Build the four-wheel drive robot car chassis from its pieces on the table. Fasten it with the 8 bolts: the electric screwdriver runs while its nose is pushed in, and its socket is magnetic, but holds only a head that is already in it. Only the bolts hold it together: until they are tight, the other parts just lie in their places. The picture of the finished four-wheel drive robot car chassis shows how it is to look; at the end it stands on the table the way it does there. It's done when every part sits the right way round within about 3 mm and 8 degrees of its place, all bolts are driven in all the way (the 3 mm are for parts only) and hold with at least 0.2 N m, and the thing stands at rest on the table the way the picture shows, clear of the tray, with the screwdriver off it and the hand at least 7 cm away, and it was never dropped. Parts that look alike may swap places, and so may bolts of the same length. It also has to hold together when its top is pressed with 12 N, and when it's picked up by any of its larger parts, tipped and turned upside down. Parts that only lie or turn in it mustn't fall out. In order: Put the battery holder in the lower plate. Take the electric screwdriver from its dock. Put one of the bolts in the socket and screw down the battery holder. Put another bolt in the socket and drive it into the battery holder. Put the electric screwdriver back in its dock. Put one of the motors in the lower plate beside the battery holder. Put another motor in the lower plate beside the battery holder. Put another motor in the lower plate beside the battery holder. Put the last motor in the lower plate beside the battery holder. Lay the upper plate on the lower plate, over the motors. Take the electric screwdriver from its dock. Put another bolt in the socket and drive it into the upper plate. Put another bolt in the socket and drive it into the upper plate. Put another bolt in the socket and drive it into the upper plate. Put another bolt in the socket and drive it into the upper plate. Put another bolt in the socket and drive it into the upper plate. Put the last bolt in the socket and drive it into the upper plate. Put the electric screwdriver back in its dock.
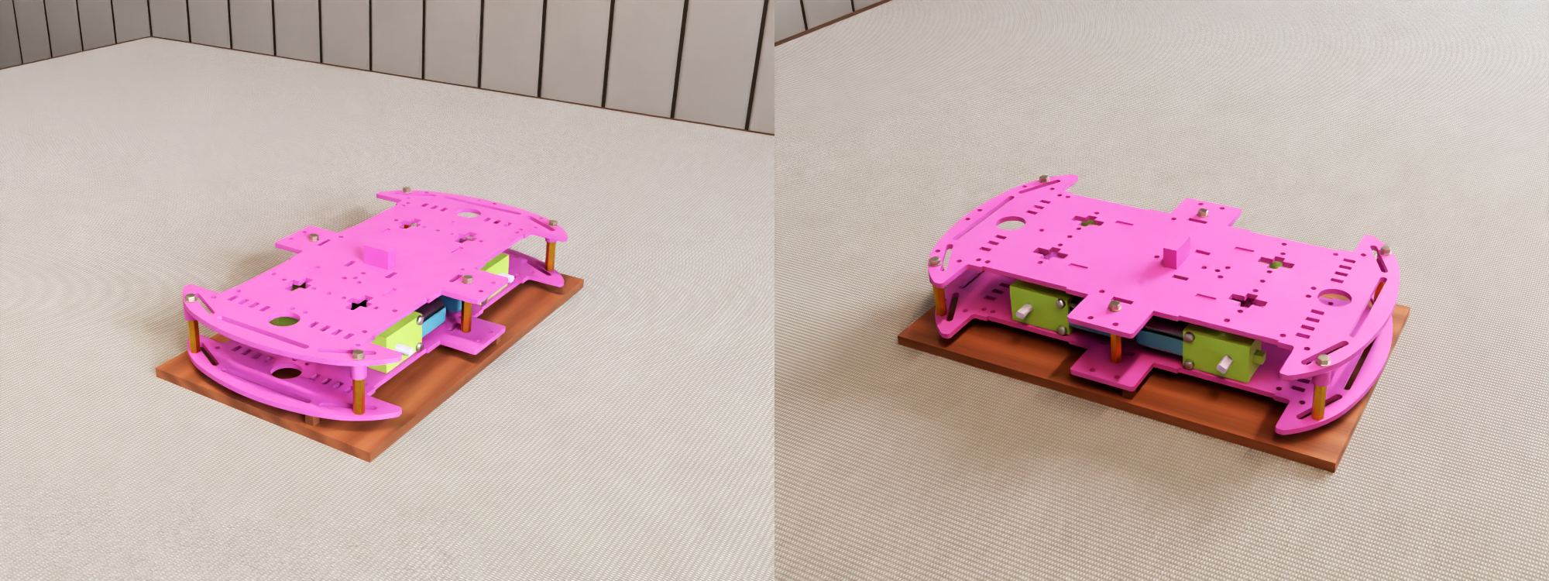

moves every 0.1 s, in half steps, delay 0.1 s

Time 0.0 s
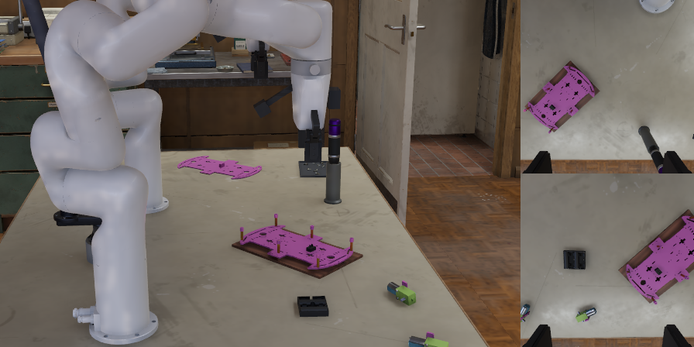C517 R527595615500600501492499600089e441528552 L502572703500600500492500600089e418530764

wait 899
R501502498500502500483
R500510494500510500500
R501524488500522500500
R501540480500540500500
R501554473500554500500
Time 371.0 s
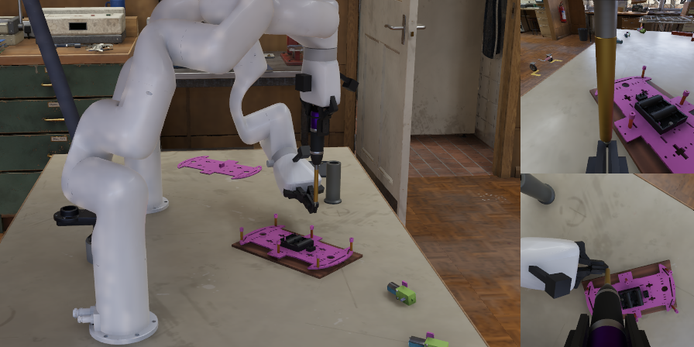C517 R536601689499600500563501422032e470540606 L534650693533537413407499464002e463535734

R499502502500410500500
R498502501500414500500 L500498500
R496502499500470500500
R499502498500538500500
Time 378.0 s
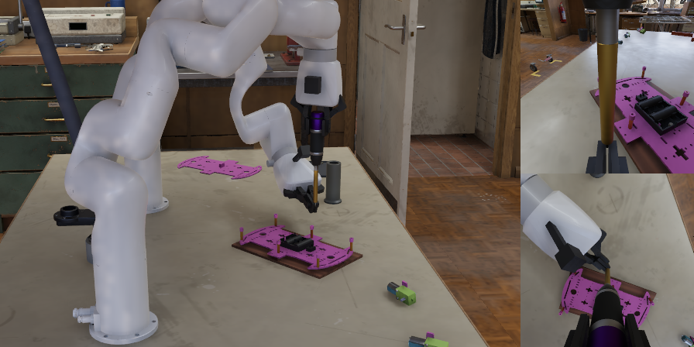C517 R536602689498600500588501453032e471540605 L534650693533537413407499464002e463535734

R501498502498594499500
R499498502498598499500
R498498499498598499500
R499498498500598500500e484496506
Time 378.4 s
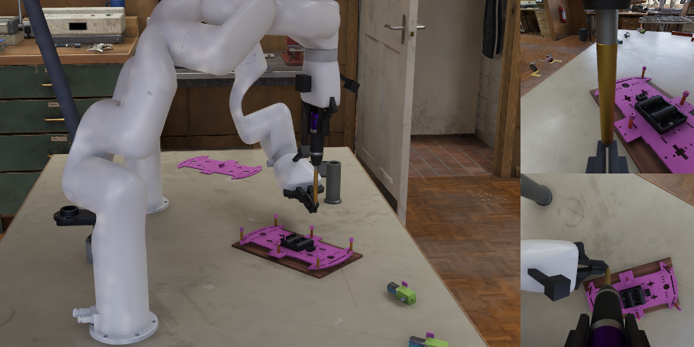C517 R536602689498600500525501403032e470540607 L534650693533536413407499464002e463535734

R501498498500596500500
R501498498500564500500
R500498500500516500500
R500498500500470500500
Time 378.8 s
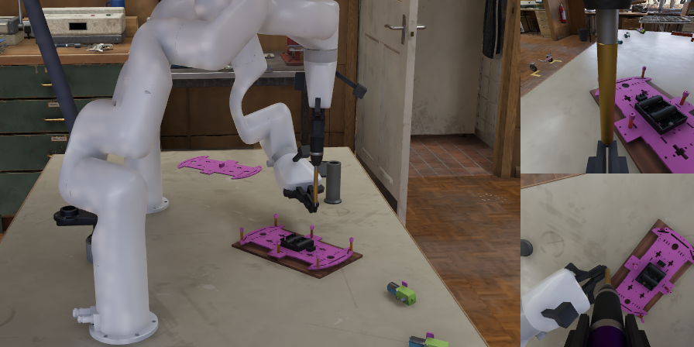C517 R536602689498600501489501401032e468540607 L534650693533536413407499464002e463535734

R499498502500432500500
R499498502500416500500
R500498500500416500500
R500498500500444500500
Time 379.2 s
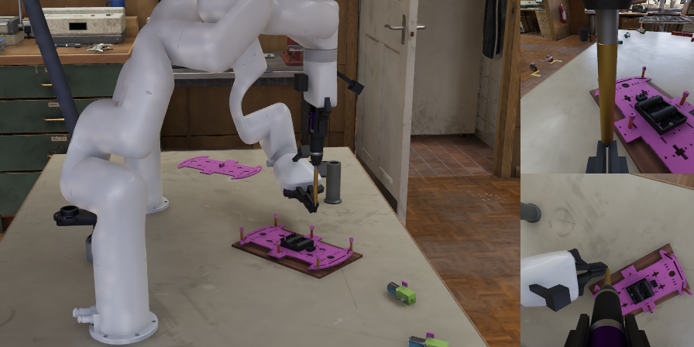C517 R536602689498600500545501411032e469540607 L534650693533536413407499464001e463535734

hold
hold
R500498500500500500500
hold
hold
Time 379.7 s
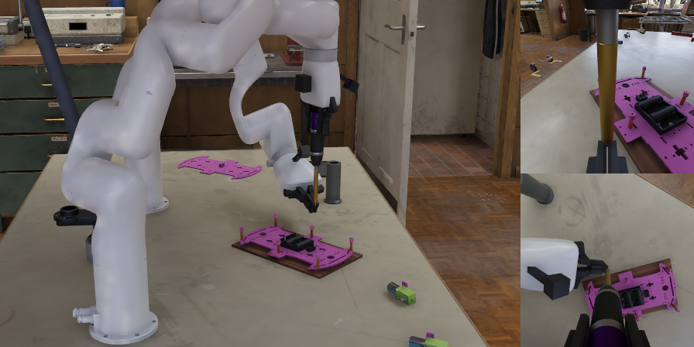C517 R536602689498600500553501415032e470540607 L534650693533536413407499464001e463535734

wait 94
L500500500501500498514
L500500500501500498506
hold
hold
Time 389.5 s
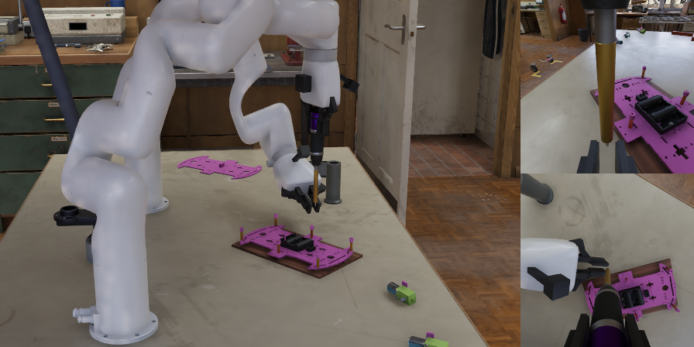C517 R536602689498600500553501415032e470540607 L534650693533536413407500464020e463535734

hold
hold
hold
R498490499
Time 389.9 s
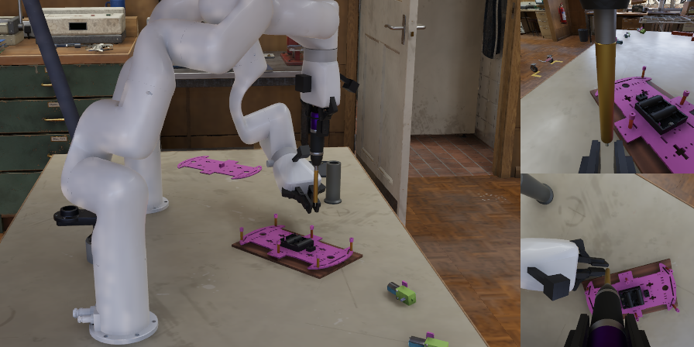C517 R536602689498600500553501415032e470540607 L534650693533536413407500464012e463535734

R497478497500498500500
R490470483502492499500
R479472461505482495500
R470490440506474493500 L496500507
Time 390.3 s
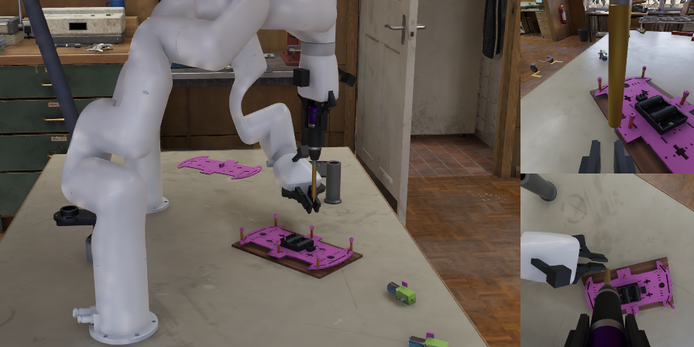C517 R533596683501600503561502420032e466536602 L534650693533536413407500464012e463535734

R462506426506468493500 L490500516502500501488
R460516417504466493500 L475500500512512503500
R458516415504466491500 L461498469524528504500
R457516418504466491500 L452494438532540504500
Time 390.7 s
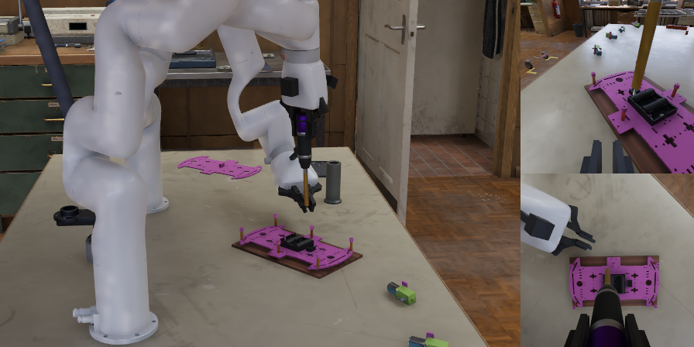C517 R525600668506600507577500436032e450527584 L529650691524544414403501474001e459533733

R458522423504468493500 L451496425536544505500
R468530442503476495500 L458508425531542506500
R482540466501484496500 L469524444524532504500
R495538488 L482528473512516503500
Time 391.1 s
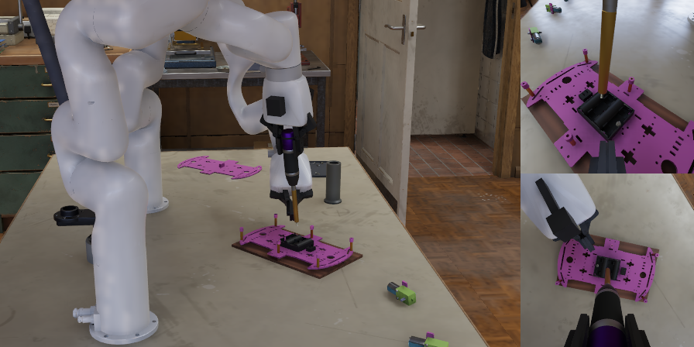C517 R518607655509599511588497452032e440525574 L520652678498563422400500503000e455532728

R502522499 L493524486504506501500
R501510502 L500516500
hold
L500500500
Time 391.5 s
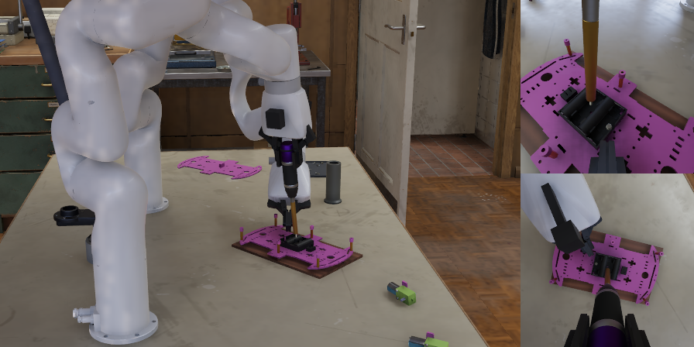C517 R518610655509599511588497452032e440525575 L519656676496564424400500505000e458533727

hold
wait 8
R501498498501498498500
hold
R500498500
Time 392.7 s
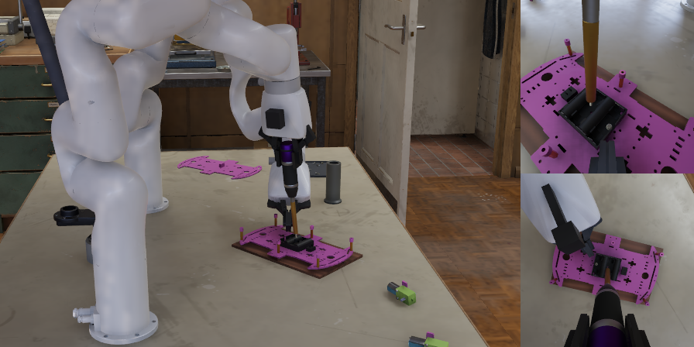C517 R518610655510599511588497453032e440525574 L519655676496564424400500505000e457533727

hold
hold
hold
hold
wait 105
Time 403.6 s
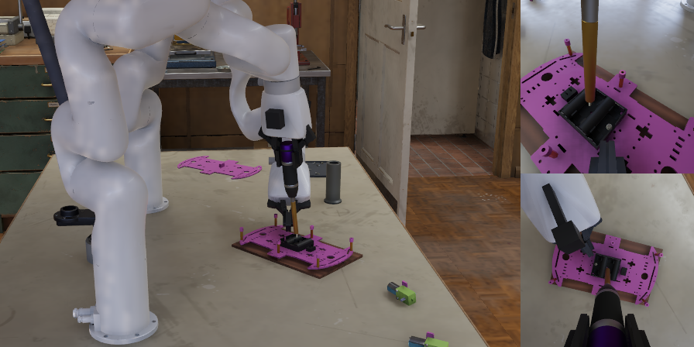C517 R518610655510599511588497453032e440525575 L519655676496564424400500505000e457533727

hold
hold
hold
hold
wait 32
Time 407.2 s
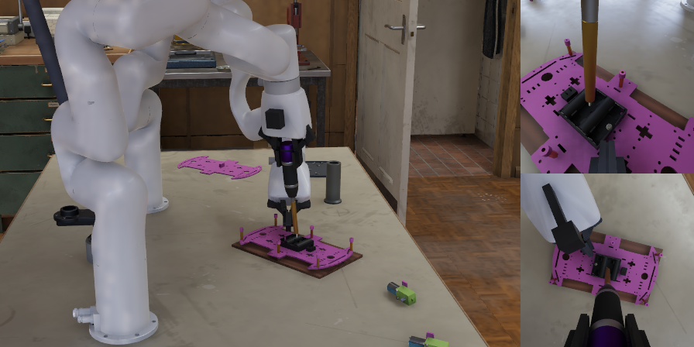C517 R518610655510599511588497453032e440525575 L519655676496564424400500505000e457533727

hold
hold
hold
hold
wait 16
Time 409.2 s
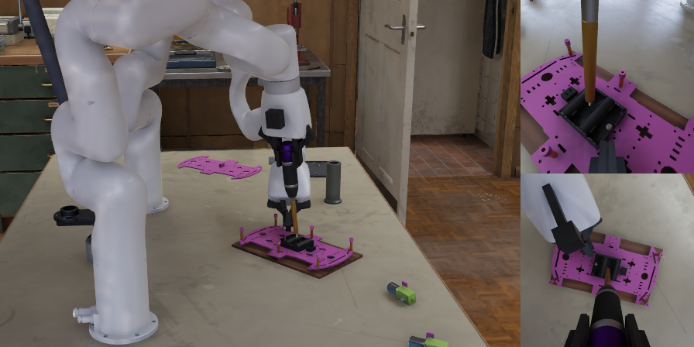C517 R518610655510599511588497453032e440525575 L519655676496564424400500505000e457533727

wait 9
R502504501 L502504501
R504510501 L502508501
R502516501 L502510501500502500500
R502514501 L500512500
